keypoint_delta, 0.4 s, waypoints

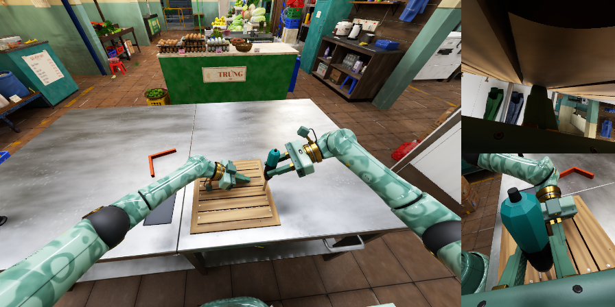R 131 399 329, -87 49 -5, -6 -1 100, 32. L 67 522 370, 87 49 8, -9 0 100, 0. Base. Head -6 45. Camera 561, 0 71 71, 100 0 0

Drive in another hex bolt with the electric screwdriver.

R499504500501501509502502489 L500502500499501501499501501 B500500500
